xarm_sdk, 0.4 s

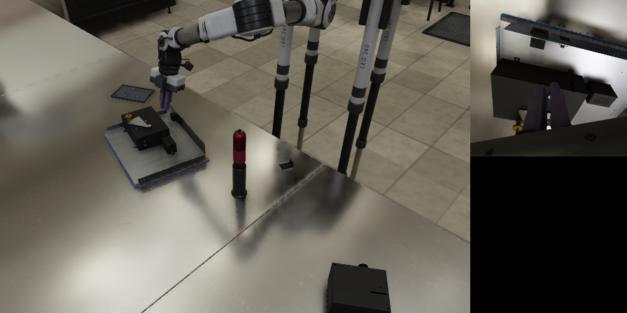R 596 -355 110, 22 -7 -97, -1 100 -8, 6. Base. Camera 1429 486 856, -64 -42 -64, -55 83 0
arm.set_servo_cartesian([596.0, -355.5, 110.1, -175.3, 12.9, -178.1])
arm.set_gripper_position(48)
base.move(0.0, 0.0, 0.0)

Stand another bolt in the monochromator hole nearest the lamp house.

arm.set_servo_cartesian([614.3, -318.6, 72.7, -179.9, 11.7, -203.1])
arm.set_gripper_position(1)
